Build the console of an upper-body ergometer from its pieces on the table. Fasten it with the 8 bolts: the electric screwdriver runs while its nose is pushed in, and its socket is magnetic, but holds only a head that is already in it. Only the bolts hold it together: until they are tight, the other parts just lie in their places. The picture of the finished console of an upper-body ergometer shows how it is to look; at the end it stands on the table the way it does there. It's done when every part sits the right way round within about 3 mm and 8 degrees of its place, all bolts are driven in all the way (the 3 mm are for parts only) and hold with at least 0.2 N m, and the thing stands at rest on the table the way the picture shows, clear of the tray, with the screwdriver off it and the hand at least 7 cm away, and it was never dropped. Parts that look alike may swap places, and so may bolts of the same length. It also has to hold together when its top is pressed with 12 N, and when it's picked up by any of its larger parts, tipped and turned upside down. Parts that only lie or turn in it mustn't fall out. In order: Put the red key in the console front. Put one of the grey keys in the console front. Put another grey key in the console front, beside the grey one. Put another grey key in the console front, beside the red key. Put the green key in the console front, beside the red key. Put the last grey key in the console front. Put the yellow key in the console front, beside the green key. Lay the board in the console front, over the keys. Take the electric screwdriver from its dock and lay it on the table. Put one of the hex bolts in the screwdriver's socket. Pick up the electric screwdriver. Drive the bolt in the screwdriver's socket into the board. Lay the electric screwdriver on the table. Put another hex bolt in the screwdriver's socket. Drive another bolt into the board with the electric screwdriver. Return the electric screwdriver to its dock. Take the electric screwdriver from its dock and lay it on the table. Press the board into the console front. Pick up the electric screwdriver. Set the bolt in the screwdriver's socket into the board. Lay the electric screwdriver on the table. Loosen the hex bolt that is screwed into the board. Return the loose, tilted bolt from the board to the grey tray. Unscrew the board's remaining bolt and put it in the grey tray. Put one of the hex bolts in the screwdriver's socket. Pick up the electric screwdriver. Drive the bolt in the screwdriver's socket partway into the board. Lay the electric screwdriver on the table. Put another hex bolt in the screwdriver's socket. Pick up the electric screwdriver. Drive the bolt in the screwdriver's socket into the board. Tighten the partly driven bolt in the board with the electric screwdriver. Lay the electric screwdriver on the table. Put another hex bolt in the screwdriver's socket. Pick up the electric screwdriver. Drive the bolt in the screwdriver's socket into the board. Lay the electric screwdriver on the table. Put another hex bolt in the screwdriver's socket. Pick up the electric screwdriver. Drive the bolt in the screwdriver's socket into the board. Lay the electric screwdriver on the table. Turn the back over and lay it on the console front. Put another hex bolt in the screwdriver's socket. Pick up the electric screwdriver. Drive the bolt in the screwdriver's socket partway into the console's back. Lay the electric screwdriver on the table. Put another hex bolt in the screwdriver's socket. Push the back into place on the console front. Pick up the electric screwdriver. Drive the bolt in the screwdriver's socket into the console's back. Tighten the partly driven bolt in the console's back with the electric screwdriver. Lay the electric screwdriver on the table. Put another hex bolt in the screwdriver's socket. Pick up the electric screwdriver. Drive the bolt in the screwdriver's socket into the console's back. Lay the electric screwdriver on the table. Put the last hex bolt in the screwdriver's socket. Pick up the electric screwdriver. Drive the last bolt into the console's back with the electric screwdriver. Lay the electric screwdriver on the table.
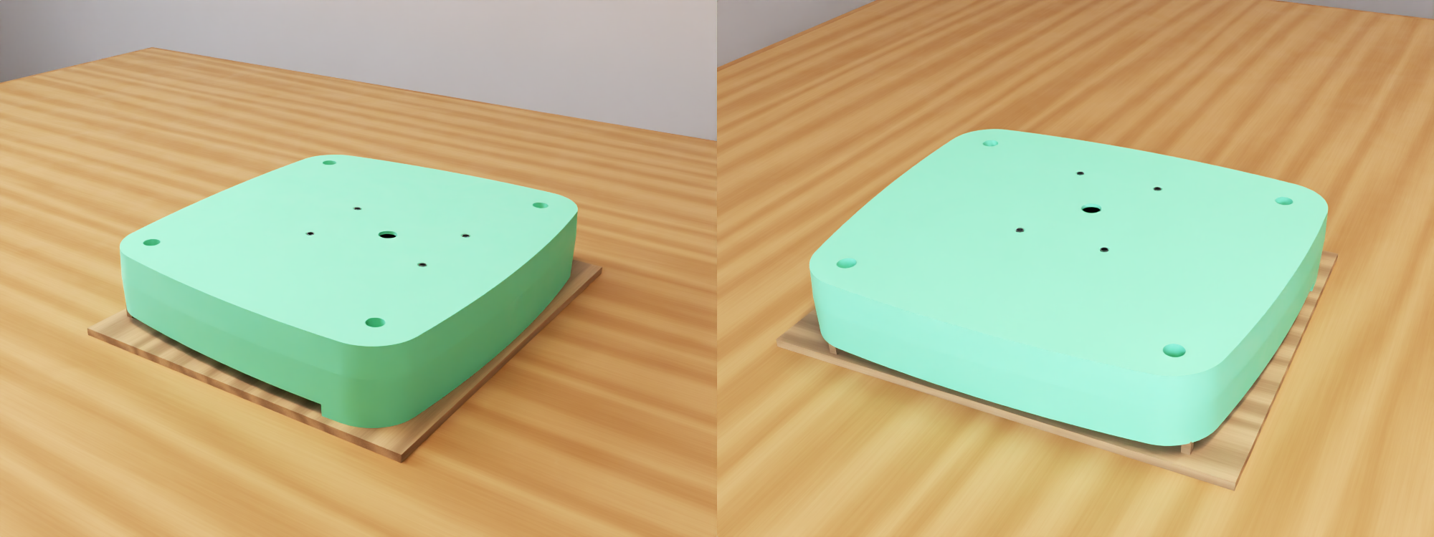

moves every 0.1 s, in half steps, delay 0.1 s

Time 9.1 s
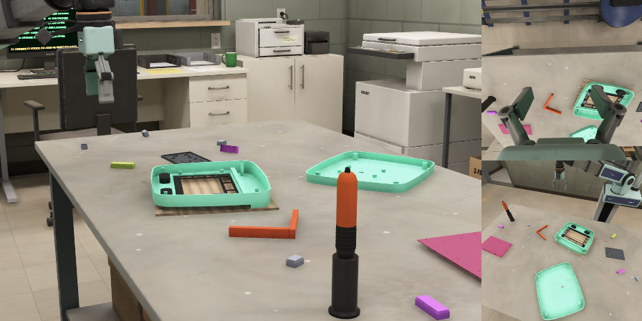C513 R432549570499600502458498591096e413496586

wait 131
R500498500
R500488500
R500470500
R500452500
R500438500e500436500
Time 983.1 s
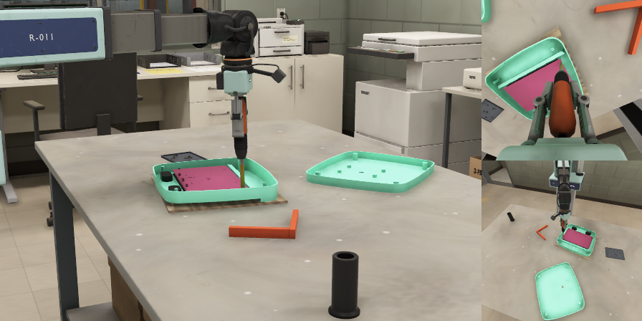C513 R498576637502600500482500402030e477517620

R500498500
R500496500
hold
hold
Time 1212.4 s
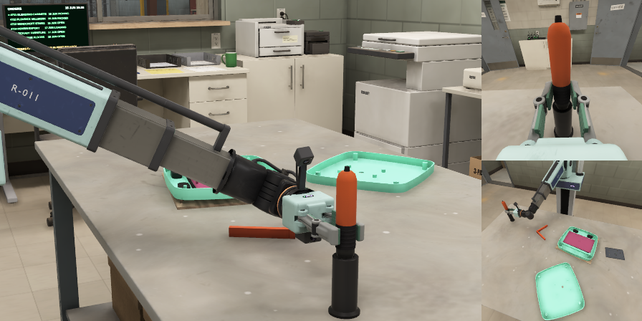C513 R538585492539499408408498461030e491576544

hold
hold
hold
hold
hold
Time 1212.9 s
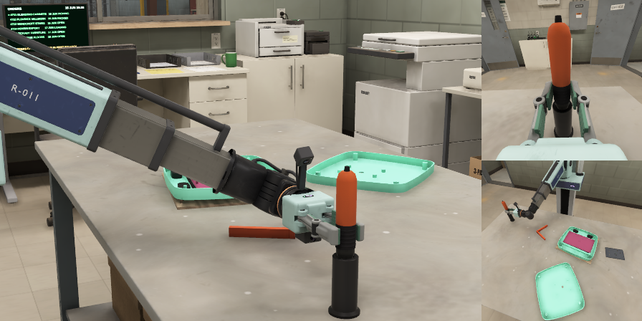C513 R538585492539499408408498461030e491576544

hold
hold
hold
hold
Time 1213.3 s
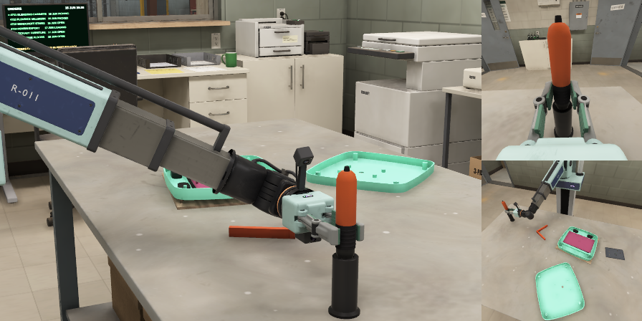C513 R538585492539499408408498461030e491576544

hold
hold
hold
hold
hold
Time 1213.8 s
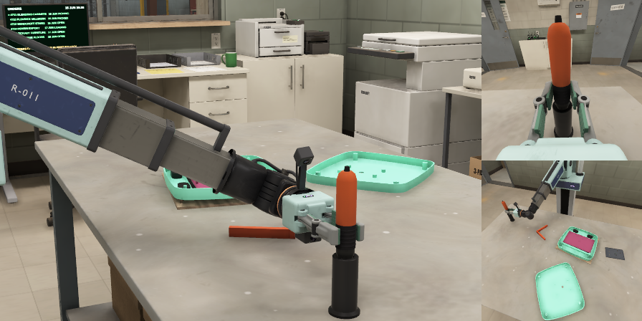C513 R538585492539499408408498461030e491576544

hold
hold
hold
hold
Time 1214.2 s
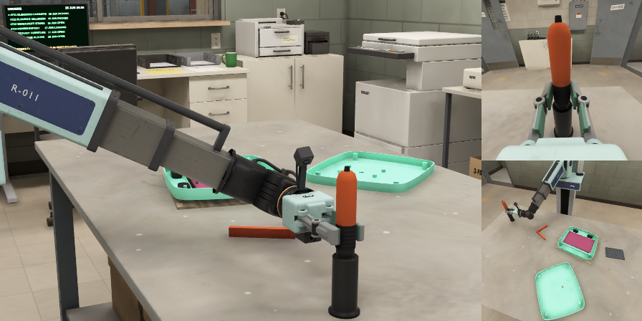C513 R538585492539499408408498461030e491576544

hold
hold
hold
hold
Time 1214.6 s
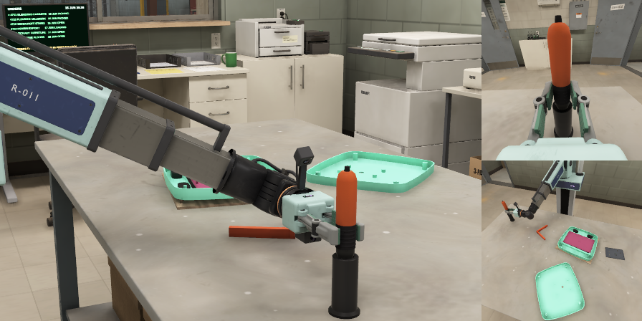C513 R538585492539499408408498461030e491575544

hold
hold
R500492500
R500478500
R500456500
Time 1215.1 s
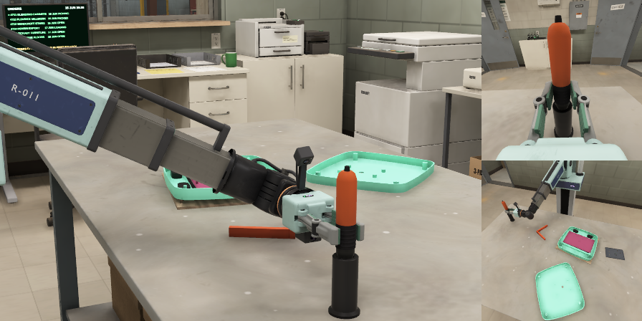C513 R538585492539499408408498461030e491575544

R498438501
R500420500
R502402499
R502392499
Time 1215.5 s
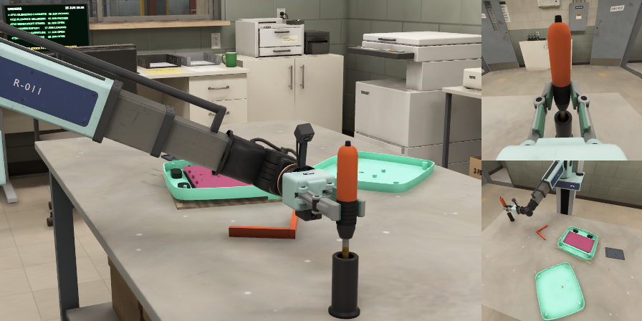C513 R538574492539500408408498461030e490567544

R500390500499502498500
R497412503507502495500
R494448511519506488500
R490494519533508481500
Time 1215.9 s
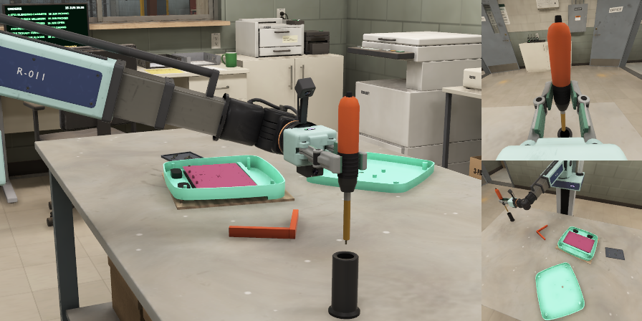C513 R538557492538502407407501462030e490551545

R489534526548510475500
R487558533556514472500
R485568538559516470500
R485570544559518470500
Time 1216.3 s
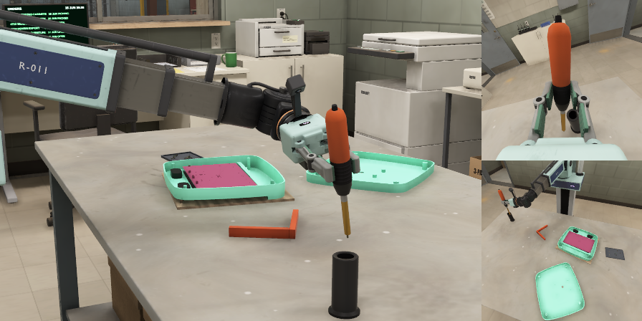C513 R536563497533523408407524472030e490545548

R485570549559520470500
R483568556560522472500
R481566561561524474500
R481564567561526476500
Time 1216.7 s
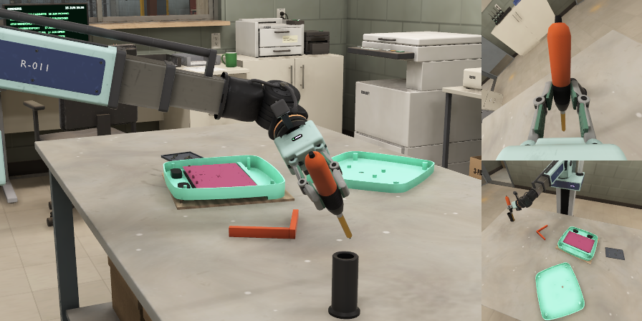C513 R532576505529549418411546496030e490543551

R481562572560528477500
R481560578558532479500
R479556583557534482500
R477552589559536486500
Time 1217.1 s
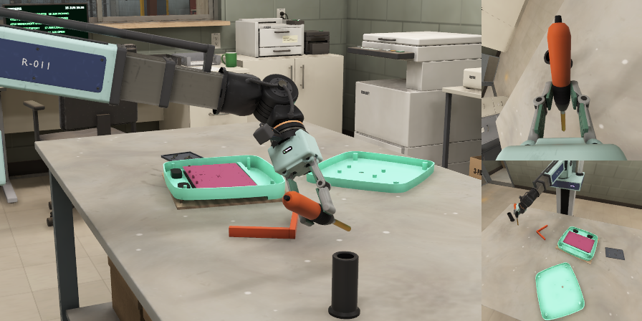C513 R529588518524572435420553529030e489541553

R477546595560536487500
R478542599558538490500
R480540602557540493500
R477536606556542495500
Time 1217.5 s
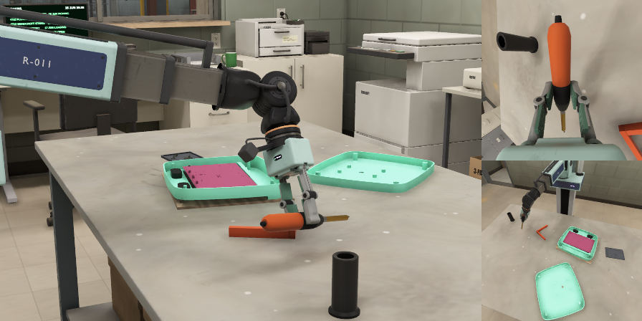C513 R524597535518589459435542563030e489540556

R474532609556542500500
R470526610555542502500
R470520610554544507500
R471514612553544509500
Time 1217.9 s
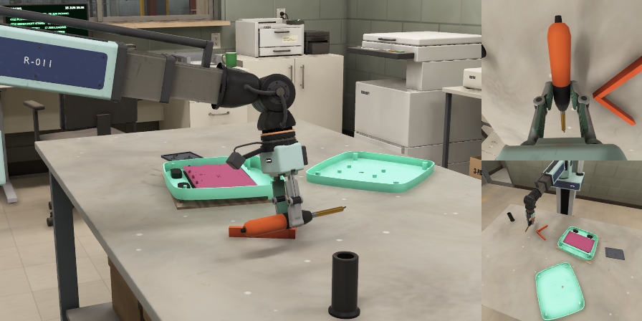C513 R519603554511598486454517587030e488540559

R473508613552544512500
R473504613551544516500
R473500613550546519500
R473492612549546522500
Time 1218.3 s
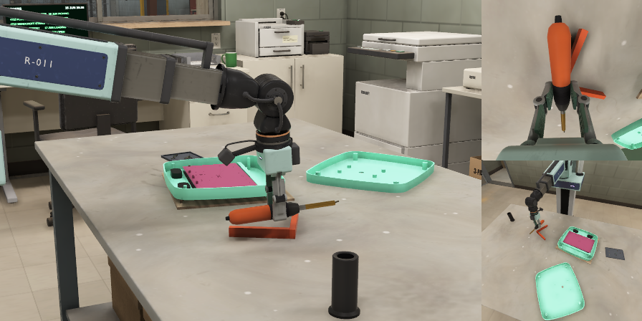C513 R514605575503599515480486597030e488541562

R472486610548544524500
R473480607548544529500
R474476603547542531500
R475472600545542534500
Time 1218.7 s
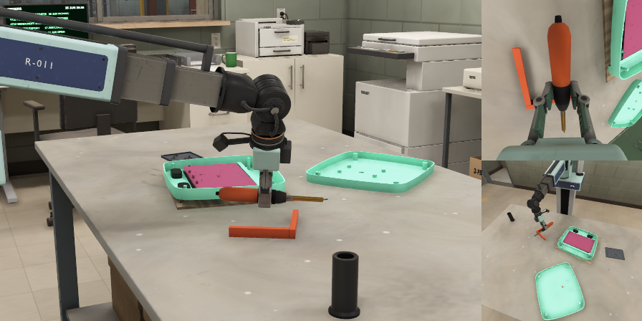C513 R509603592497592539506461592030e488542565

R476470597546540536500
R478468592546538540500
R480464585545538543500
R482460580541536544500
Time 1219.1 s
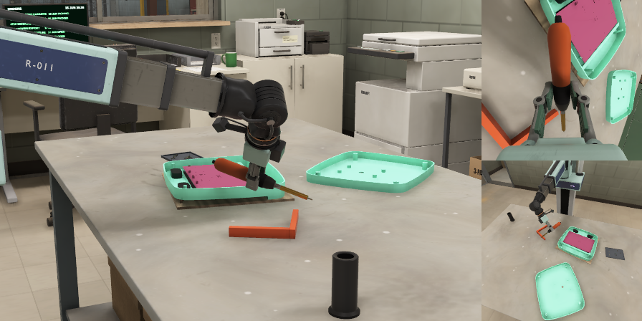C513 R504597612490574566541443571030e487545568

R483456577540534547500
R486454574540532549500
R489452571540530549500
R491450564539528551500
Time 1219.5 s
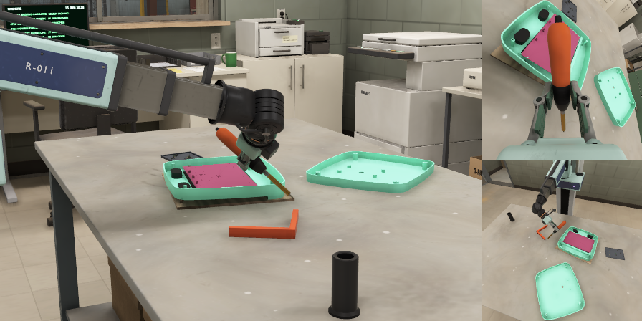C513 R501588627487553584570445546030e487549570

R495448558537526552500
R498448550538524554500
R502448544538522554500
R505446541537522556500
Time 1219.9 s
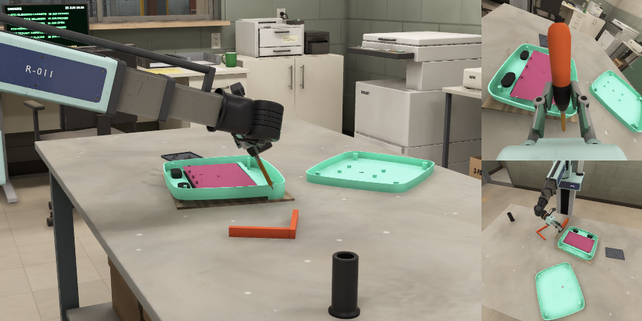C513 R500578637488529595590463523030e487553573

R506446538537520556500
R506460532532516548500
R505486524525512535500
R501512514515508522500
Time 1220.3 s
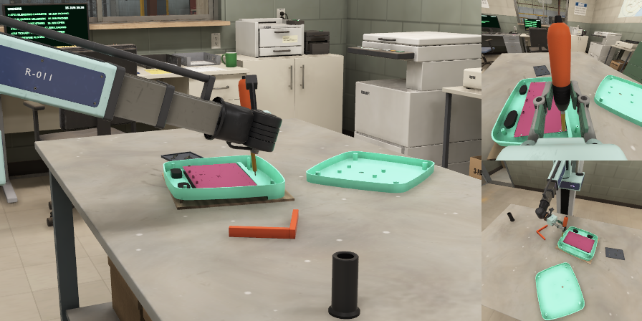C513 R501569643493506600599491508030e485558576

R501530508509504512500
R499530503504502505500
hold
hold
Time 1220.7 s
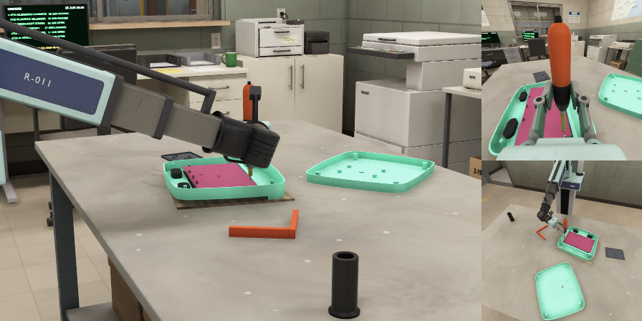C513 R502573645495500600600498505030e485564578

hold
hold
hold
hold
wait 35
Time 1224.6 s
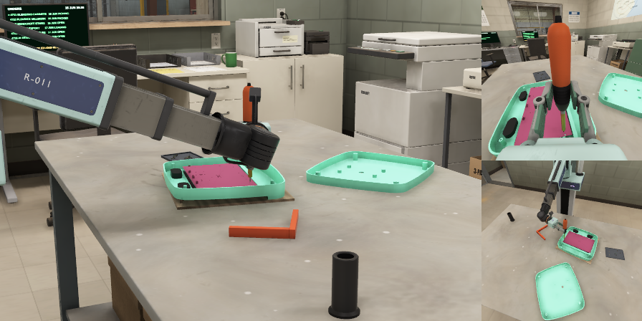C513 R502574645495500600600498505030e485565578

hold
hold
hold
hold
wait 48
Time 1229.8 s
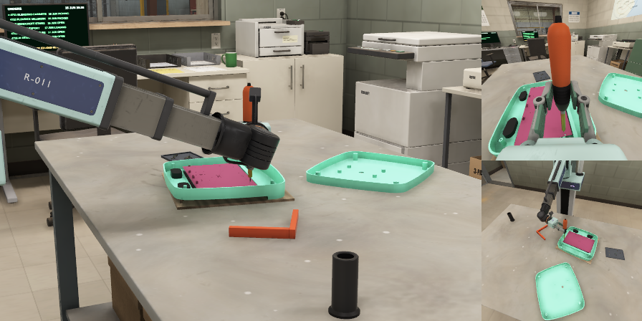C513 R502574645495500600600498505030e485565578

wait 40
R500500500502494499500
R501500502500486500500
R503502501501474502500
R505504502501462502500
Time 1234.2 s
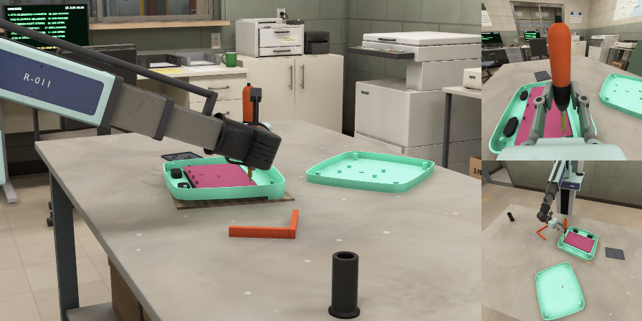C513 R501574645492500600600497508030e486565578

R505506502501454502500
R507506502500450500500
R504504500500456500500
R504502499500466500500
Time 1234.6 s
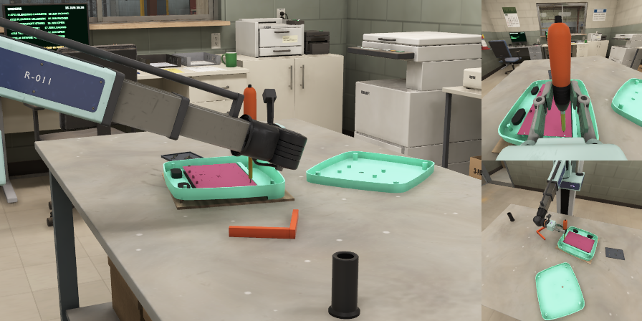C513 R502575645468500595595498532030e500567581

R502500499500480500500
R502498499500490500500
R500498500
hold
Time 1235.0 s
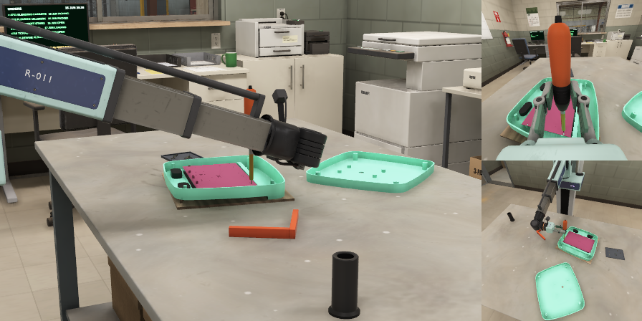C513 R502575644454500589589498546030e509568585

hold
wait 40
R500502500
R500506500
R500510500
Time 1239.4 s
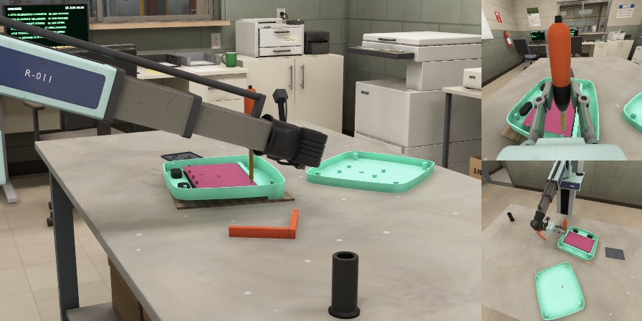C513 R502575644454500589589498546030e509568585

R498508501
R498506501
R500504500
R500504500
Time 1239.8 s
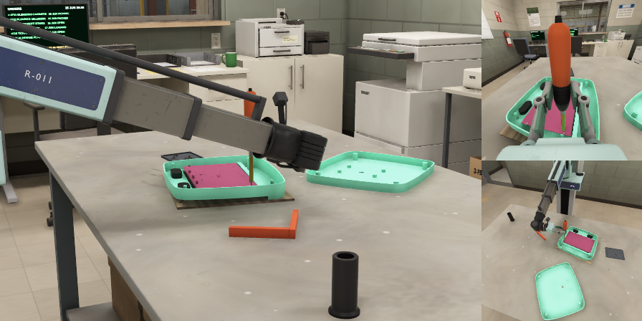C513 R502577644454500589589498546030e509569585

R500504500
R500504500
R500498500
hold
